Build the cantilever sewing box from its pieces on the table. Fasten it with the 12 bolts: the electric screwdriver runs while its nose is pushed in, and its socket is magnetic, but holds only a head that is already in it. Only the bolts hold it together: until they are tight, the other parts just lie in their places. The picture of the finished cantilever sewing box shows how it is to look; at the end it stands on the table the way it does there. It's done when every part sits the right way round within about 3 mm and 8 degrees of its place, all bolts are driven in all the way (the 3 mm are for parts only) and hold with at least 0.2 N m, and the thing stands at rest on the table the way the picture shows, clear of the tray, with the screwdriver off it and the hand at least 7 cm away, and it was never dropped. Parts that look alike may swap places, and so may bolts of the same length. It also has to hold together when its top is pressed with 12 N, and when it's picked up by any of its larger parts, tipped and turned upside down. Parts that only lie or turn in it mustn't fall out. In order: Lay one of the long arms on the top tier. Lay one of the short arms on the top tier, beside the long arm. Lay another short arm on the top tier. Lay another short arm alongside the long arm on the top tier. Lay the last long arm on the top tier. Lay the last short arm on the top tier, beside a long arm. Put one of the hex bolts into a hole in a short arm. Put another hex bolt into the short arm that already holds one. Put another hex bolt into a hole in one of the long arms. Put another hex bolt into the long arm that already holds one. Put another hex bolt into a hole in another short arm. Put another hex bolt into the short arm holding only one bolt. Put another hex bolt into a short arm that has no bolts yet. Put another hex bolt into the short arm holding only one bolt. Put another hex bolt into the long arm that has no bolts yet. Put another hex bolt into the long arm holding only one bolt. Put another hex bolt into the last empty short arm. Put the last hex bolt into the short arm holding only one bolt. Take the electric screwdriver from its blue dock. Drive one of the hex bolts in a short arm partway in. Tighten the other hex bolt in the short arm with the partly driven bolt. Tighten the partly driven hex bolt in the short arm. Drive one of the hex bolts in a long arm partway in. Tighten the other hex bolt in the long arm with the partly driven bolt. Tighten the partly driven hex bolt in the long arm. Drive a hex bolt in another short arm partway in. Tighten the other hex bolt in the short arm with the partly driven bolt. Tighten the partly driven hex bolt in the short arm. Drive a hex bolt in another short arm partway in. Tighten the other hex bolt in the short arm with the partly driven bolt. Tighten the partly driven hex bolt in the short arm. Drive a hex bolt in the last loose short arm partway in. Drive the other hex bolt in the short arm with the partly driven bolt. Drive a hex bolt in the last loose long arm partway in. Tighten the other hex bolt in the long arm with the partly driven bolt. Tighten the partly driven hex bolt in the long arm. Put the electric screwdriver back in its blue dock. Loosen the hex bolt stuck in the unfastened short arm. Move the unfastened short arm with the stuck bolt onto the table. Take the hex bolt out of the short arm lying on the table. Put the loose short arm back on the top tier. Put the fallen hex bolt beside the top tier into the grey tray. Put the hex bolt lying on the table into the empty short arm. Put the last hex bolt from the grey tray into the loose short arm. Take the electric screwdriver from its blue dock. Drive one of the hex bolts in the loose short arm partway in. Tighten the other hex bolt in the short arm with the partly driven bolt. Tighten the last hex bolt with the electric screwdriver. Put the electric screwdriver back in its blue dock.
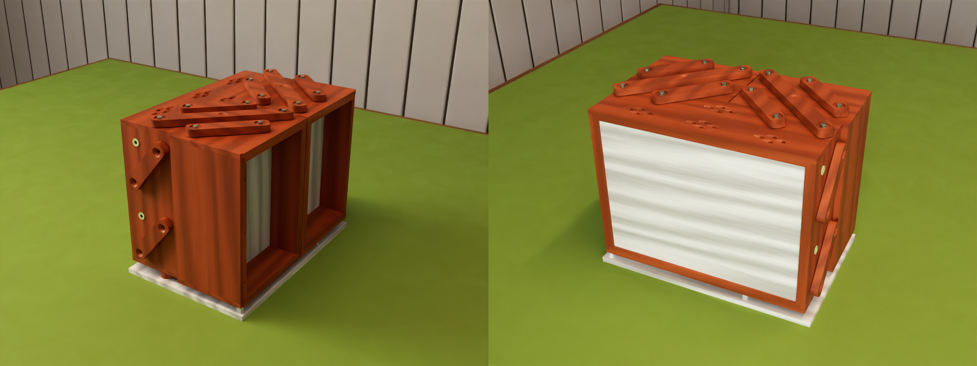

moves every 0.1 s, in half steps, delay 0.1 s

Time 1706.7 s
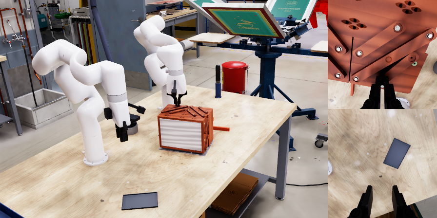C523 R446658557500600499544499410034e369591631 L504673676501600499401501517006e463593773

hold
hold
hold
hold
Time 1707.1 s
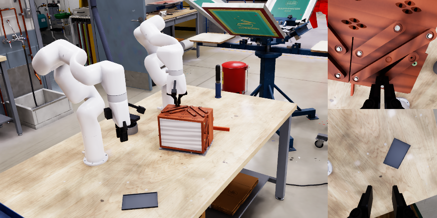C523 R446658557500600499544499410034e369591631 L504673676501600499401501517006e463593773

hold
hold
hold
hold
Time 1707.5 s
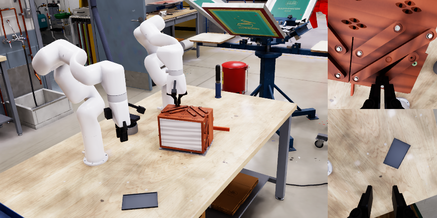C523 R446658557500600499544499410034e369591631 L504673676501600499401501517006e463593773

hold
hold
hold
hold
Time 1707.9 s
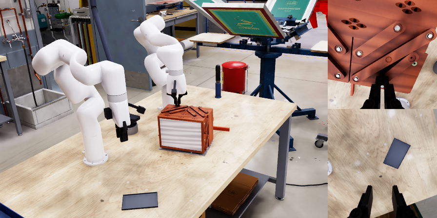C523 R446658557500600499544499410034e369591631 L504673676501600499401501517006e463593773

hold
hold
hold
hold
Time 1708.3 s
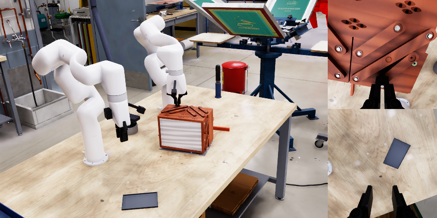C523 R446658557500600499544499410034e369591631 L504673676501600499401501517006e463593773

hold
hold
L498502500500500500515
L498502500500500500510
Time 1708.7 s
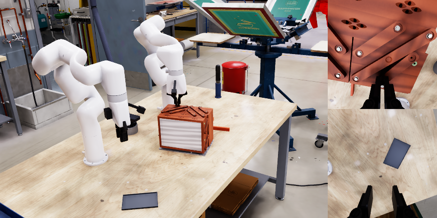C523 R446658557500600499544499410034e369591631 L504673676501600499401501517006e463593773

hold
hold
hold
hold
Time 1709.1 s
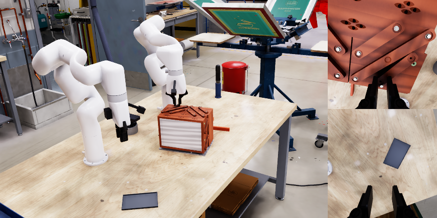C523 R446658557500600499544499410034e369591631 L504673676501600499401501517016e463593773

L502502502
hold
hold
hold
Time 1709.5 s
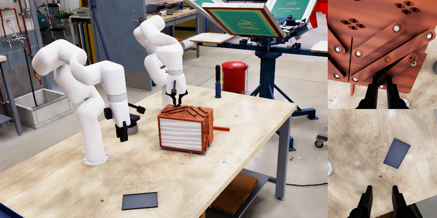C523 R446658557500600499544499410034e369591631 L504673676501600499401501517016e463593774

hold
hold
hold
L502500500500508500500
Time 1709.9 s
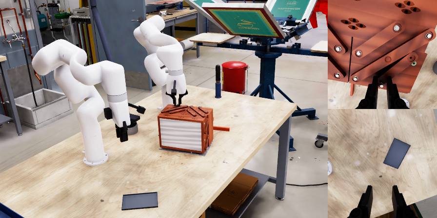C523 R446658557500600499544499410034e369591631 L504673676501600499401501517016e463593774

L502496500500516500500
L502496500500526500500
L500496500500536500500
L500500500500540500500
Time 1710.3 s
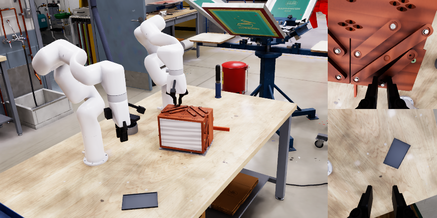C523 R446658557500600499544499410034e369591631 L504673676501600499404501527016e464593774

L500500500500540500500
L498500500500540500500
L500500500500540500500
L500500500500540500500
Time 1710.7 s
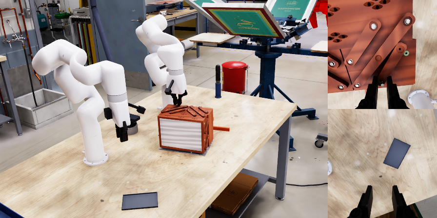C523 R446658557500600499544499410034e369591631 L504673677500600499415501553016e466592775

L500500500500540500500
L500498500500540500500
L500500500500540500500
L500500498500540500500
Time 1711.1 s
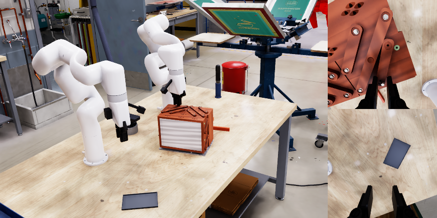C523 R446658557500600499544499410034e369591631 L505673677500600499434501575016e469591775

L500500500500540500500
L500500500500540500500
L500500500500540500500
L500500500500540500500
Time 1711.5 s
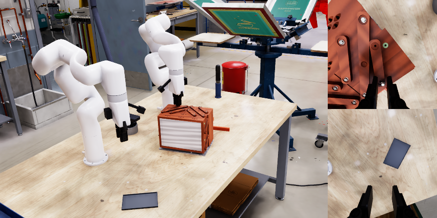C523 R446658557500600499544499410034e369591631 L505672677499600499458501591016e471590776

L500498500500540500500
L500500500500538500500
L500500500500540500500
L500500500500540500500
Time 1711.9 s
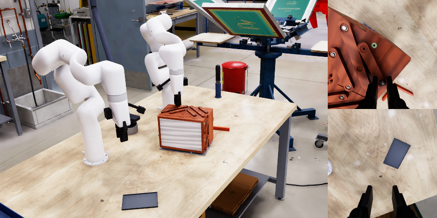C523 R446658557500600499544499410034e369591631 L505672677499600499485501599016e473590776

L502500500500540500500
L498500500500540500500
L500500500500540500500
L500500500500540500500
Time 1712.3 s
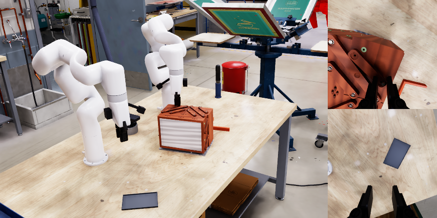C523 R446658557500600499544499410034e369591631 L505672677499600499514501599016e475589777

L500500500500540500500
L500498500500540500500
L500500500500540500500
L500500500500540500500
